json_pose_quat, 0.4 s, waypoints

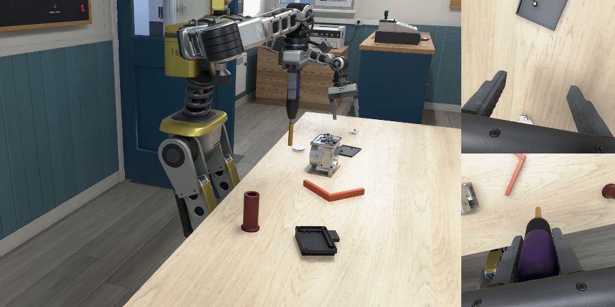R 341 -201 1069, 1 0 -100, -1 -100 0, 35. L 423 438 867, 24 -16 -96, -97 4 -25, 77. Base. Camera 616 -1488 1338, -31 89 -33, 94 34 3
{"right": {"position": [0.341, -0.201, 1.069], "rotation": [0.000, 1.000, -0.007, 0.006], "gripper": 0.035}, "left": {"position": [0.423, 0.438, 0.867], "rotation": [0.034, -0.679, 0.720, -0.141], "gripper": 0.077}, "base": [0.000, 0.000, 0.000]}

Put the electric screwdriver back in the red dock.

{"right": {"position": [0.326, -0.296, 1.061], "rotation": [0.004, 0.995, -0.097, 0.005], "gripper": 0.025}, "left": {"position": [0.441, 0.510, 0.852], "rotation": [0.090, -0.631, 0.770, 0.009], "gripper": 0.073}}
